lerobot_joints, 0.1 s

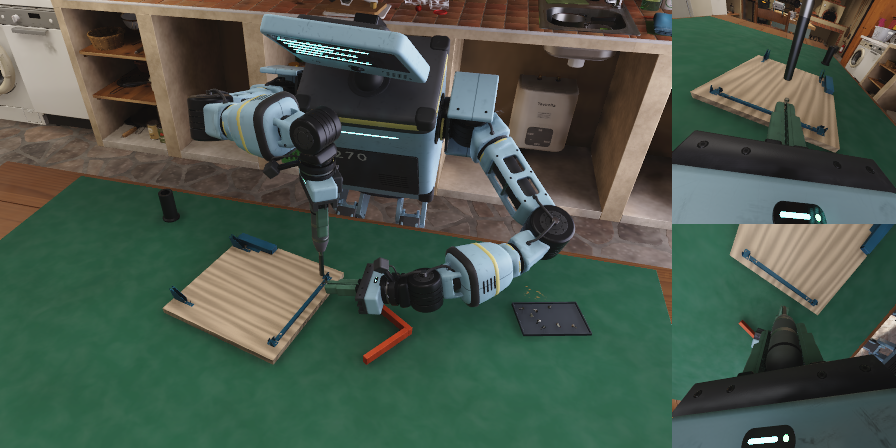R joints 139 11 -85 80 -75 101 -51, 521 -10 251, 0 0 -100, -84 -54 0, 35. L joints 94 41 -80 96 -34 36 -84, 514 11 77, -1 -98 -21, -100 0 1, 2. Torso joints 323. Base. Camera 1317 261 889, -76 -23 -60, -27 96 -1
{"right_j1.pos": 139.4, "right_j2.pos": 10.6, "right_j3.pos": -84.8, "right_j4.pos": 79.5, "right_j5.pos": -75.2, "right_j6.pos": 100.9, "right_j7.pos": -51.3, "right_grip.pos": 32, "left_j1.pos": 93.6, "left_j2.pos": 40.7, "left_j3.pos": -79.7, "left_j4.pos": 96.1, "left_j5.pos": -34.2, "left_j6.pos": 35.6, "left_j7.pos": -83.7, "left_grip.pos": 2, "t1.pos": 322.6, "forward.pos": 0.0, "left.pos": 0.0, "turn_left.pos": 0.0}

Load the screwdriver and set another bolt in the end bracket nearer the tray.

{"right_j1.pos": 139.3, "right_j2.pos": 10.5, "right_j3.pos": -84.8, "right_j4.pos": 79.8, "right_j5.pos": -75.2, "right_j6.pos": 100.7, "right_j7.pos": -50.9, "right_grip.pos": 23, "left_j1.pos": 93.6, "left_j2.pos": 40.7, "left_j3.pos": -79.7, "left_j4.pos": 96.2, "left_j5.pos": -34.2, "left_j6.pos": 35.6, "left_j7.pos": -83.7, "left_grip.pos": 0, "t1.pos": 322.6, "forward.pos": 0.0, "left.pos": 0.0, "turn_left.pos": 0.0}
